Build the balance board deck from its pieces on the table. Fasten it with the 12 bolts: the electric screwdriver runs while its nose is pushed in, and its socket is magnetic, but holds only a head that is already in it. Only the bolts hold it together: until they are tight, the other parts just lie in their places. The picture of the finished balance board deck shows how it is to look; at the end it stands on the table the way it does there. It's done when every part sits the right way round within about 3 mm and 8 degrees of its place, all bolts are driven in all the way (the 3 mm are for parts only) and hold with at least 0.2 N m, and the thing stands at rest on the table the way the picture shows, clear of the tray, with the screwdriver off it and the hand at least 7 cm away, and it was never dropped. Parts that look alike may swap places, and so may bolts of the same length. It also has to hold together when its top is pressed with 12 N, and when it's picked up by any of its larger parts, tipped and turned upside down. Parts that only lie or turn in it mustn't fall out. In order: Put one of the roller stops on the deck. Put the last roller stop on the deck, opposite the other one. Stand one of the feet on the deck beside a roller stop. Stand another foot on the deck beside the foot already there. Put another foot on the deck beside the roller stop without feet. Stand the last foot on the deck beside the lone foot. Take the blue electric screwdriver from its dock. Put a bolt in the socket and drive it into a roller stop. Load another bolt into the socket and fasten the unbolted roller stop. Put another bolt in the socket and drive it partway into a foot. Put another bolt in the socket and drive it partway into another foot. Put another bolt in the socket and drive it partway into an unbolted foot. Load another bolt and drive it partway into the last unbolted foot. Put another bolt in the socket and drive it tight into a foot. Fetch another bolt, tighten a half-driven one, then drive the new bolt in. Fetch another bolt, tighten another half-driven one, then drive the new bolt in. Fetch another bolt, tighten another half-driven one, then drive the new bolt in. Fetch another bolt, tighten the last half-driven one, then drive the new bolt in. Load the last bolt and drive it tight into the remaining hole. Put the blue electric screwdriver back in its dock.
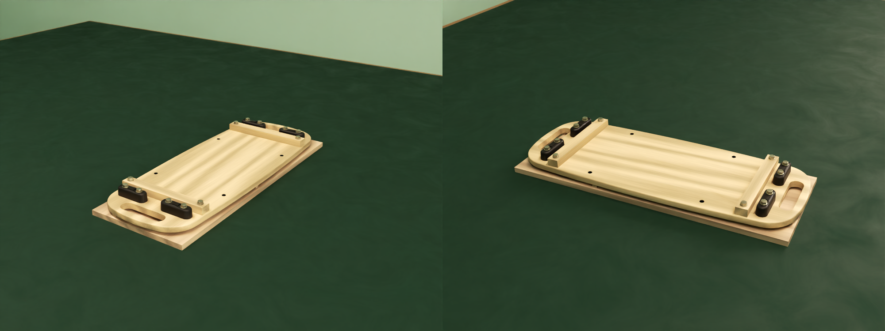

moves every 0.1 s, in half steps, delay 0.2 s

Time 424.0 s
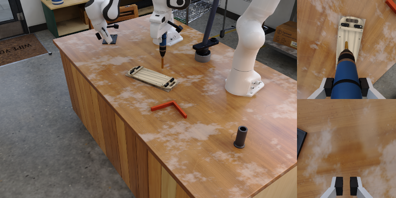C537 R431710686525596513547500412010e489571706 L519664591501600497453498412037e626562573

R494504563490428510500 L530524491
R493504559489428508500 L514522495
R492506557487428506500 L504518499
R492506555488428504500 L500508500
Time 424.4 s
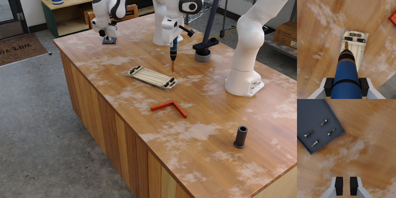C537 R429711700508599515586500449010e491569711 L531669588501600497454498411037e635563571

R494506551490428500500 L500504500
R494504546493428500500
R491504546494428499500
R491504546494428499500
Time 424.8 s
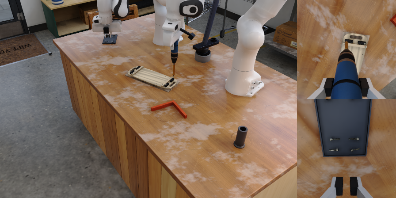C537 R428712712500600508600500503010e490569717 L532672588502600497454498411037e634563571

R492504545496428498500
R495504545496426498500
R495502545498426497500
R495502548498428497500
